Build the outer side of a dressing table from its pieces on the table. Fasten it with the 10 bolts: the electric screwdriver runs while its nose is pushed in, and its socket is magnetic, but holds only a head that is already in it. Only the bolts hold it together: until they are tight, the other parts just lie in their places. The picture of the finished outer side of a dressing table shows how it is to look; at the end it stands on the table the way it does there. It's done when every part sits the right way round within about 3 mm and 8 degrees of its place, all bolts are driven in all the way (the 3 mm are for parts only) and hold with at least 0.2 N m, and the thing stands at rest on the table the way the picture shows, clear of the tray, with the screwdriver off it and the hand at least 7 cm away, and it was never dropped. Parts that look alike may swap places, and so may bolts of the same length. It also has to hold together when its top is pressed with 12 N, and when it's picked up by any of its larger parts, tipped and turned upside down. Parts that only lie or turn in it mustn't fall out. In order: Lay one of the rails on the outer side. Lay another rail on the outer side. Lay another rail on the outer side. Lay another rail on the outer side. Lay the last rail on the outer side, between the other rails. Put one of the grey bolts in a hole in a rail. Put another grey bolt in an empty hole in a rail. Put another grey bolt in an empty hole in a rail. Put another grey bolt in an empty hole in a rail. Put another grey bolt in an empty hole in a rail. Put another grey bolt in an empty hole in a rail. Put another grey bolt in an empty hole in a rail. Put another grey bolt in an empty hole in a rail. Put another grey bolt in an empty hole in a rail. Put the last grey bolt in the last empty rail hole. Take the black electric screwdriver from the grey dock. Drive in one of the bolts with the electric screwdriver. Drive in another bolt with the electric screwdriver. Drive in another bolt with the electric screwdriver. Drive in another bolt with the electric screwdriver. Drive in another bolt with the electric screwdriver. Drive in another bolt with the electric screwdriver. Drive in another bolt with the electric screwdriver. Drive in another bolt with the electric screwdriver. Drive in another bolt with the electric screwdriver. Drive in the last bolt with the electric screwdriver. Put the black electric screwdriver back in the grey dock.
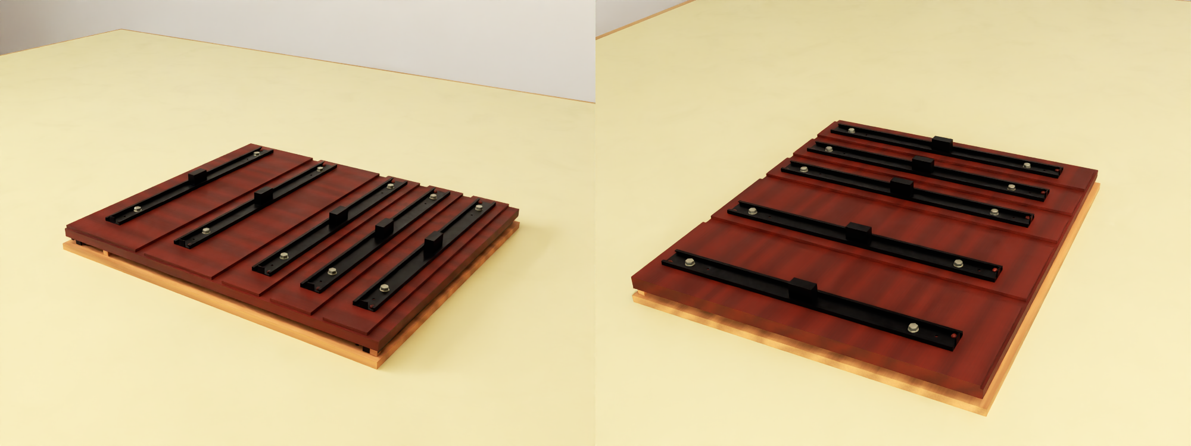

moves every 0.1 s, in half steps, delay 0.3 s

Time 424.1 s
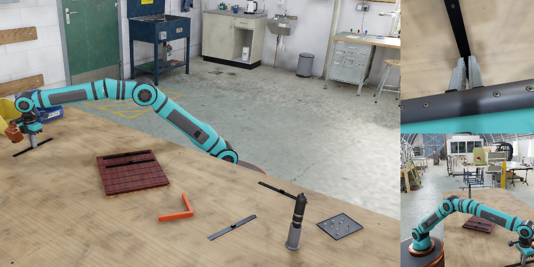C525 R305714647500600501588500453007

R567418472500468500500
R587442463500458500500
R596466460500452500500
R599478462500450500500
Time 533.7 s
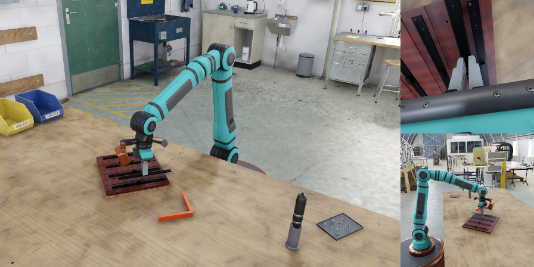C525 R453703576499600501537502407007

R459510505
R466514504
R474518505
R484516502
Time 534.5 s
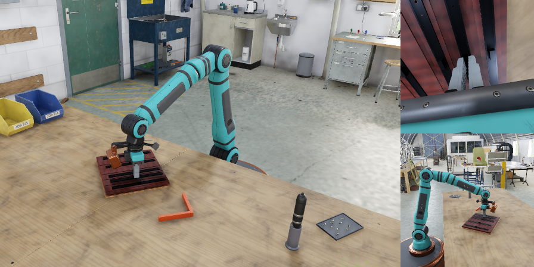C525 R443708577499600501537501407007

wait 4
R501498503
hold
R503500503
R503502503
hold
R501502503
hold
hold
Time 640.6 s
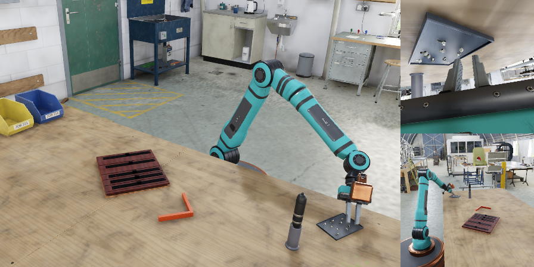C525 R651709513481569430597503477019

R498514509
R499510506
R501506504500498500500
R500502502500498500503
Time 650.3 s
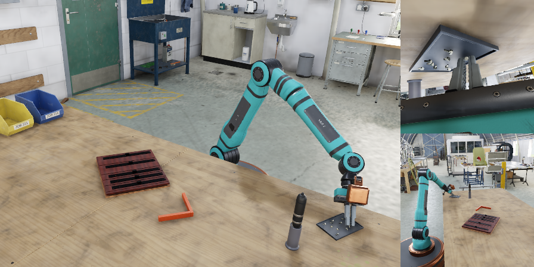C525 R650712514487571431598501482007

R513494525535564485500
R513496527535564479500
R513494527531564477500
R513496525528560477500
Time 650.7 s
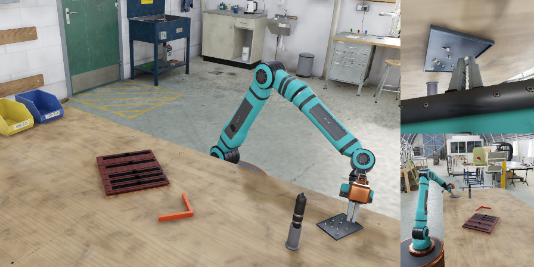C525 R651710517476579443592501462007

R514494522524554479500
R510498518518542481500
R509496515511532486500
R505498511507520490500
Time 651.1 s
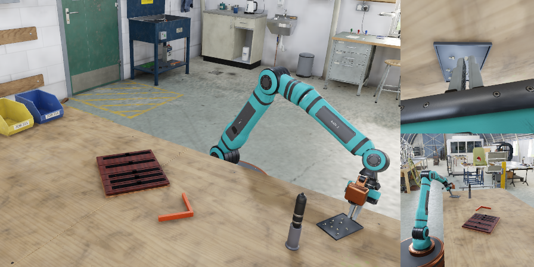C525 R654710521470590470572501431007

R503498507505512496500
R501500503502506497500
R499500502
hold
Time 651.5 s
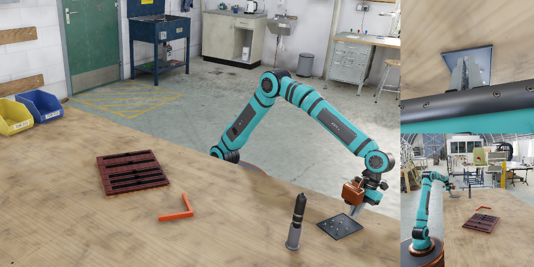C525 R656709524474596487553502415007

hold
hold
hold
hold
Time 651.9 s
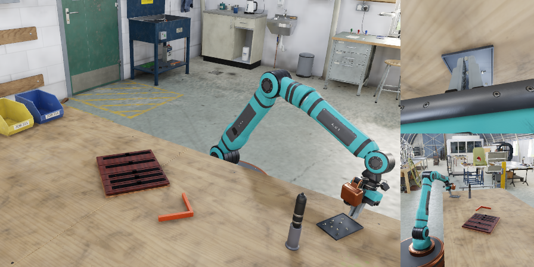C525 R656710524475596488550503414007

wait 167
R499498502501500498500
R500502500503502490500
R498506499505504484500
R498508499505504484500
R497508501
R499506502500500496500
R499504502
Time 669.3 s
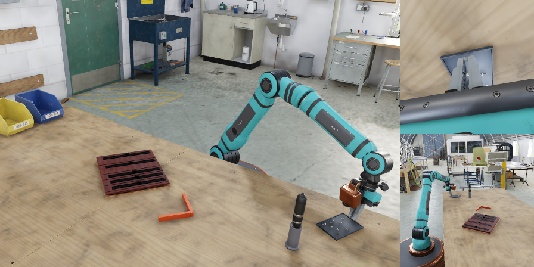C525 R656711524479597490550502413007

R500502504
hold
hold
R498498503500500500504
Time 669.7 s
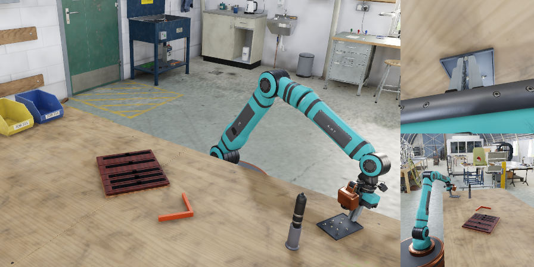C525 R656713524483598491549501413007

hold
hold
R501496503
R501496503499500502500
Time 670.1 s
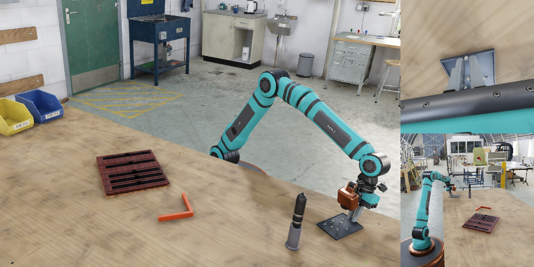C525 R656713524483598491549501413011

R502496501496500507500
R500496500492500514500
R502494501487500523500
R502492501482500531505
R503492502479500537500
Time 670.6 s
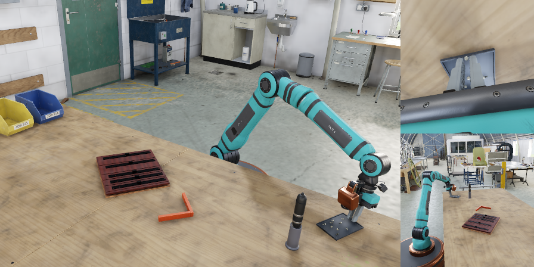C525 R656713524481598490549501413011

R503492504477500537500
R503492504477500537497
R503490504477502537500
R503490504480502535500
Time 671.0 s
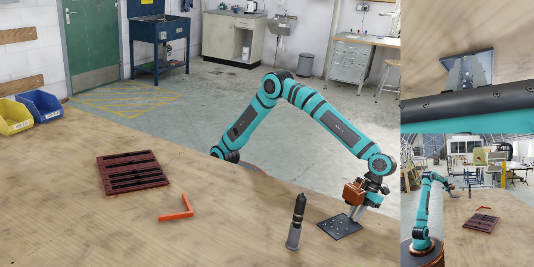C525 R656712524464591481549501413016

R503492504483502530500
R500492504487500523500
R501492503491500516500
R501494503494500511500
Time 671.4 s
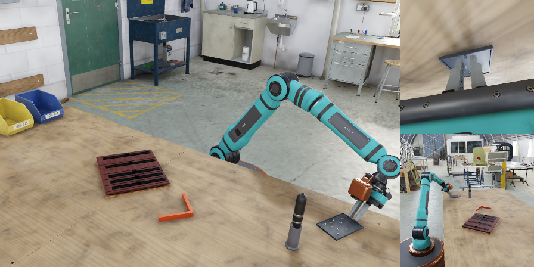C525 R657711524448580471548500412013

R501496503496500507500
hold
hold
R499498502
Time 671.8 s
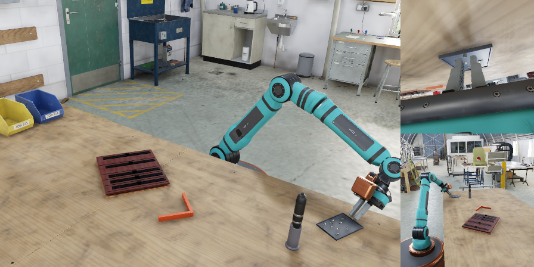C525 R657710524439572466548500412013

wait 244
R500498504499498502500
R500502504497496501503
R499504506
R498502503498498499497
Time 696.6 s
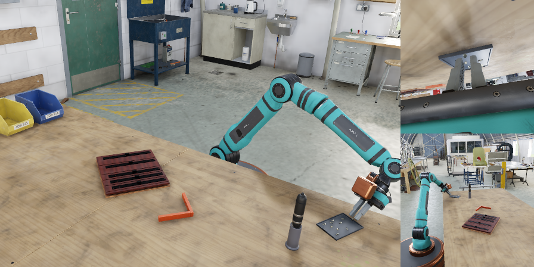C525 R657710524438571466548500412013

R497500501
R497498501500500500497
hold
hold
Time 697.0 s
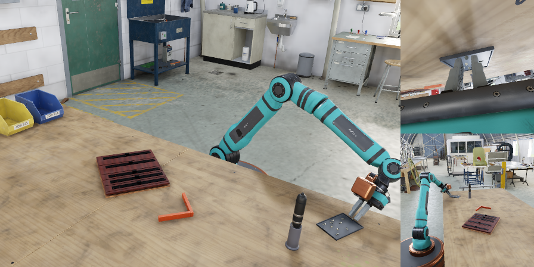C525 R657711525438570464550499413015

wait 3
R502496501500500500497
hold
R499496502500500500497
hold
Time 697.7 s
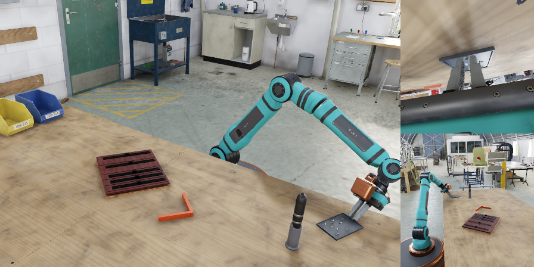C525 R656712524438570464550500413012

hold
hold
hold
R501498503500500500507
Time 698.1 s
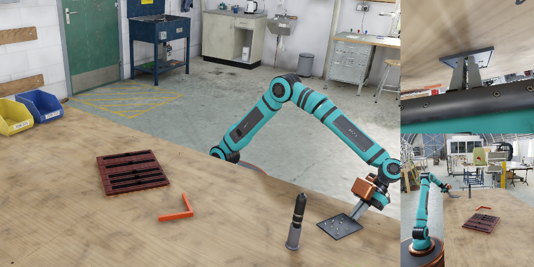C525 R656711524438570464550500413006

hold
hold
hold
hold
hold
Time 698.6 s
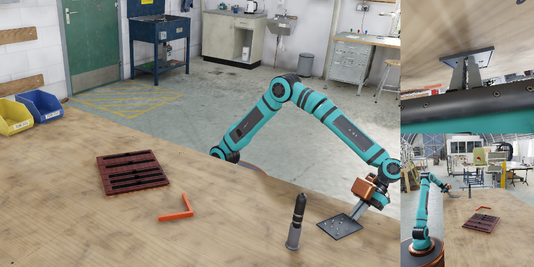C525 R657711524438570464550500413006

hold
hold
hold
hold
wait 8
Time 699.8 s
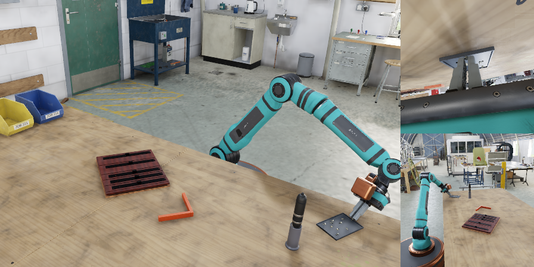C525 R657711524438570464550500413006

hold
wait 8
R499496502
hold
hold
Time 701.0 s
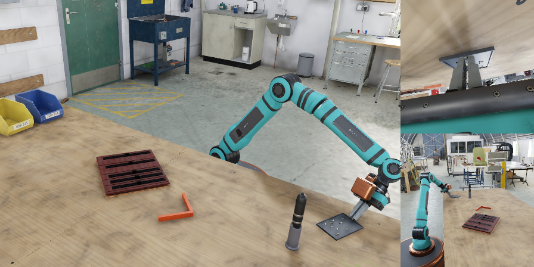C525 R657711524438570464550500413006

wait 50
R501492503
R502472501
R496448502500498500500
R474430506502494497500
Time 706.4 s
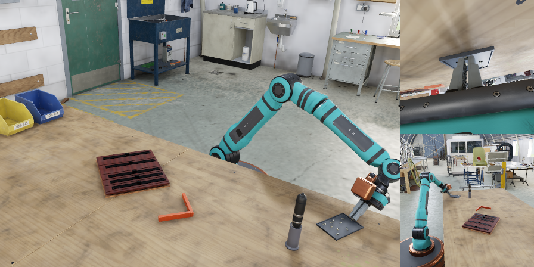C525 R657711524438570464550500413006

R445426512503488495500
R411442513504482493500
R390462515505478491500
R376482514507478490500
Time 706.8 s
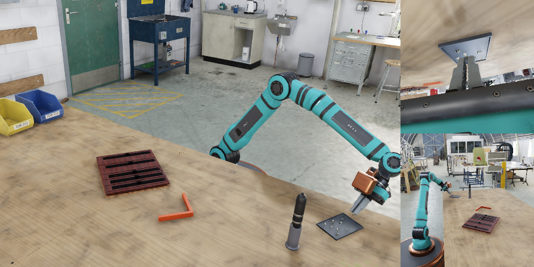C525 R656705524439571464551500414006

R372490518507476490500
R369496524507476490500
R368498527509476492500
R365498523509476492500
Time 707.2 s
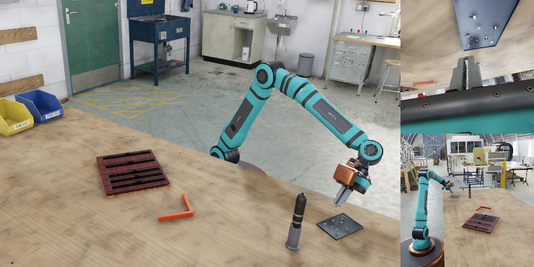C525 R636698526448575460561500421006

R365498518510476493500
R364500516509476492500
R366502517509476492500
R369500520509476492500
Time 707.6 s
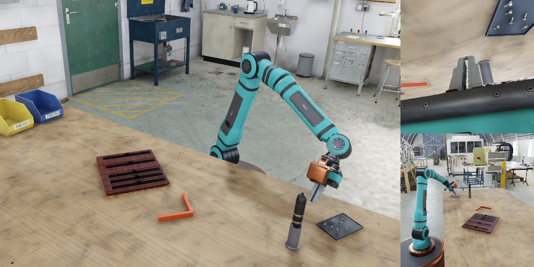C525 R614698530458580457572501431006

R373498520511476494500
R372500522511476494500
R372502522511476495500
R370504518511476495500
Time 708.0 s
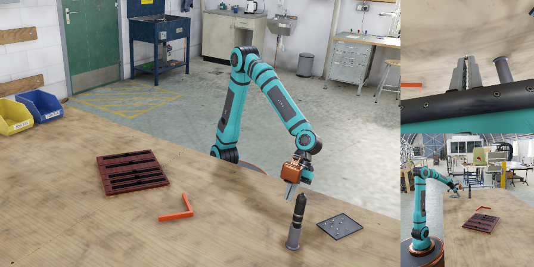C525 R591699533469585457582501442006

R368500516509476495500
R371498516510476497500
R373494522510476497500
R376492526512476497500
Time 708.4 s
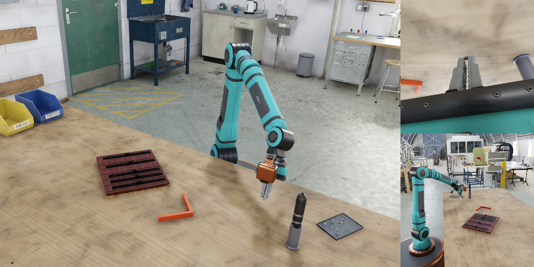C525 R570700536478589460589501455006

R375494528512476497500
R373494526512476498500
R371496522512476498500
R367498520512476499500
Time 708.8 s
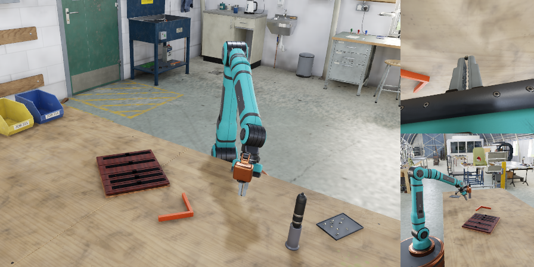C525 R549700539487592463595501468006

R365500521512476499500
R366500524512476500500
R368500525512476500500
R368500524512476501500
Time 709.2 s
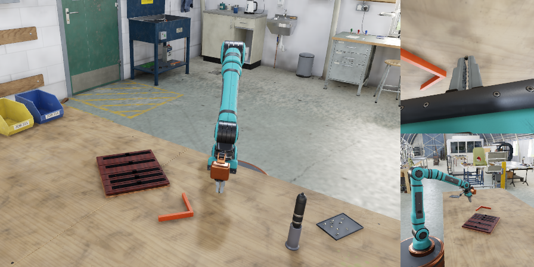C525 R527700543494595469598500483006

R367500523514476503500
R365500524514476503500
R364502525514476502500
R365500524512476502500
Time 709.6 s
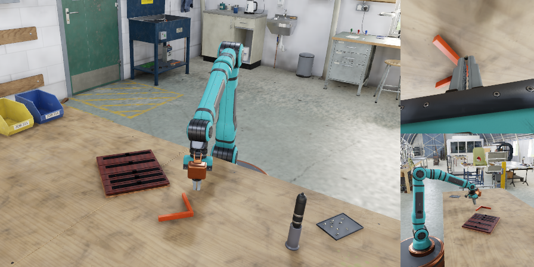C525 R508700546499597474600500495006

R366498524512476503500
R367494523512476505500
R368496524514476504500
R368496524513476504500
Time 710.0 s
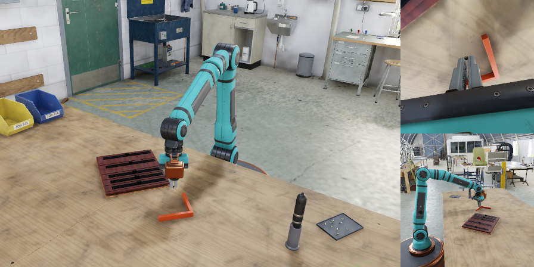C525 R482701550503598482599500512006

R368496523513476505500
R369496523513476505500
R371498521513476506500
R381504518511478506500
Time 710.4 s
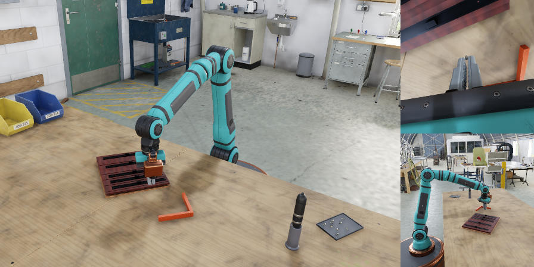C525 R460700554503599489597499526006

R399510514509480505500
R427518509507486505500
R456524505505492504500
R479524501
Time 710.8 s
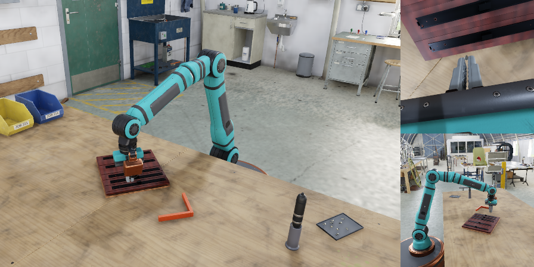C525 R441700557503600496593499538006

R491518500
R498510499
R500504500
hold
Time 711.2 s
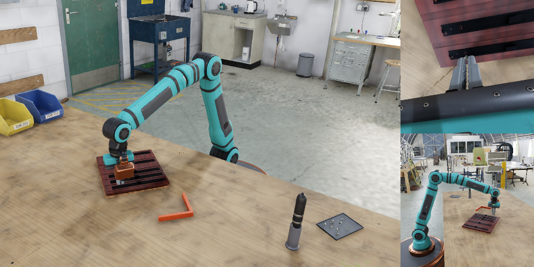C525 R430705558501600499590500543006

hold
R502498501
hold
hold
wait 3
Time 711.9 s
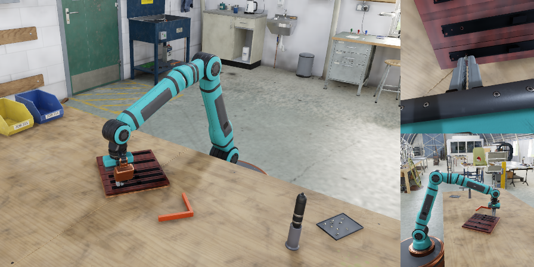C525 R430706558501600499590500543006

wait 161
R499502502
R499504502498500499500
R501506503
R501506503
R504504502
R502504501
R502502501
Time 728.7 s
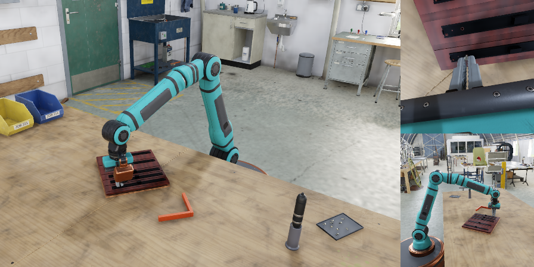C525 R430707558501600498590500543006

R502502501
hold
R502500501500492500500
R502502501500478500500
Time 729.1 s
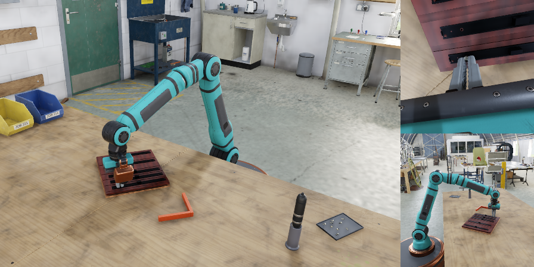C525 R430708558501600498590500543006

R503502504502452501500
R504500505502424501500
R507500504501410503500
R506500505502414501500
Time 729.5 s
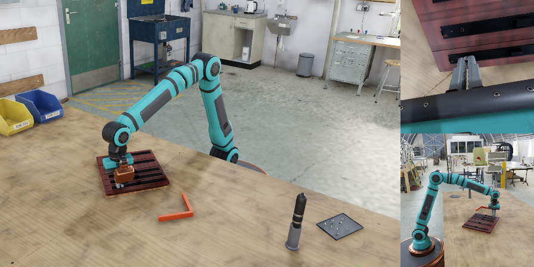C525 R430708558501600498588500547006

R505500506501424501500
R503500505501430502500
R503500505500430500500
R502500506502430499500
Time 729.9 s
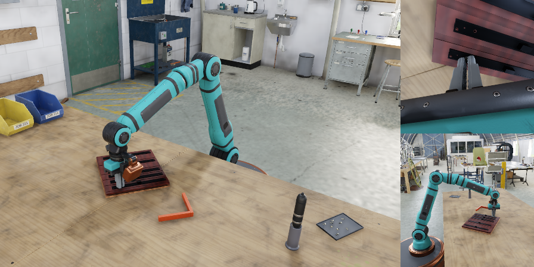C525 R430709559502600499563500578005

R502500506502430499500
R501500506502432502500
R501500506502424502500
R500498506502412502500
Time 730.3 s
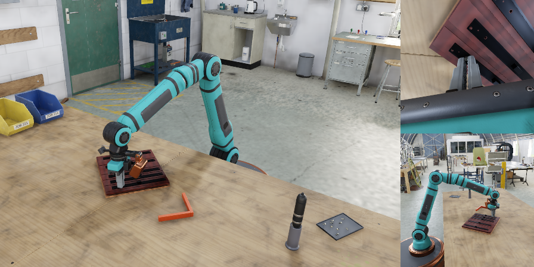C525 R431709559502600499520500598005

R499498506502410502500
R500498506502424500500
hold
R503500504500492500500
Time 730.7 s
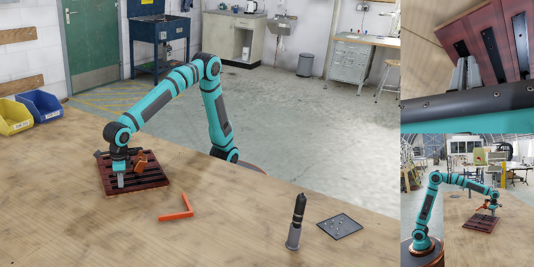C525 R431709560502600501475500597005

R502500501500532500500
R504500498500564500500
R504498498501590498500
R502498495499606497500
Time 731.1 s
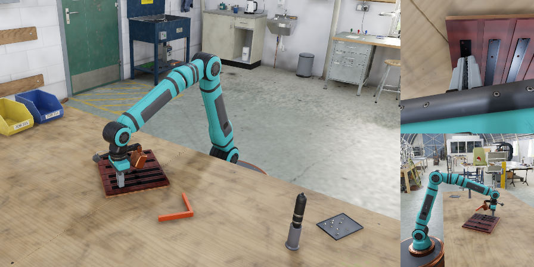C525 R431709560502600501445500584005

R502498494499616498500
R501498494498620498500
R500498496498622498500
R499498496498620498500
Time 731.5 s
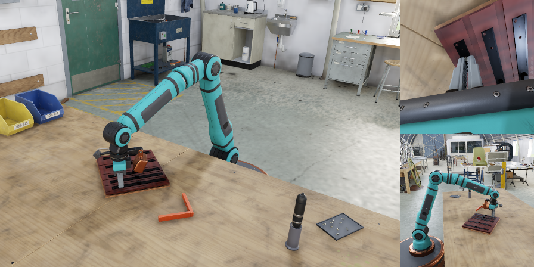C525 R431709560502600501487499599005

R497498497497620499500
R495498496497620499500
R494498497499622499500
R494498498498622499500
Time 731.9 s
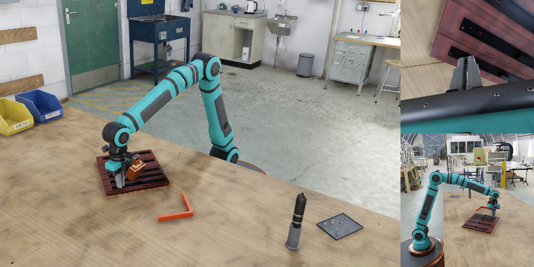C525 R431709559502600499555499584005

R494498499498620499500
R493498502498620499500
R494498503498620500500
R492500505498620500500
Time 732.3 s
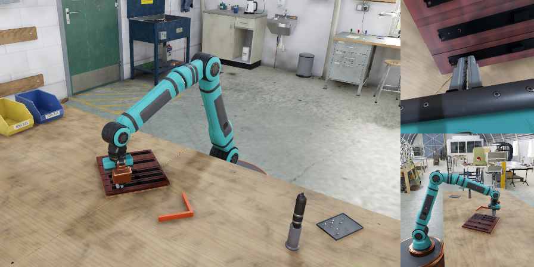C525 R430709558501600498596499527005

R495500503500620500500
R495500504499620498500
R496500505499622498500
R496500507499622499500
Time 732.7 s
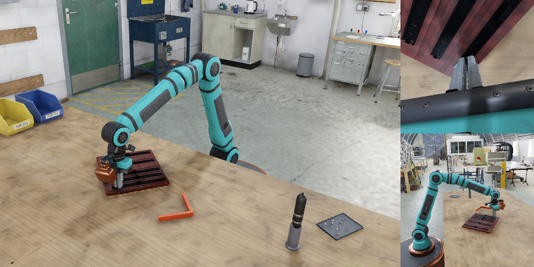C525 R428709558500600498594499466005

R497500508500622500500
R499500508500620500500
R500500508500620500500
R501500508500620500500
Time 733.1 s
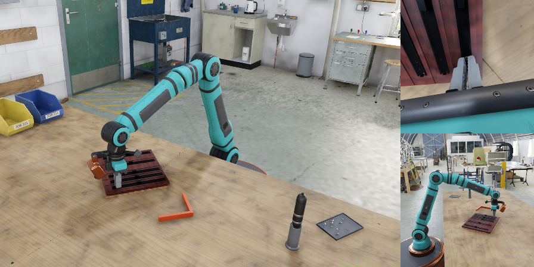C525 R428709559499600498549499413005

R503500508500620500500
R504500507499620498500
R505500506499620498500
R506500505499622498500
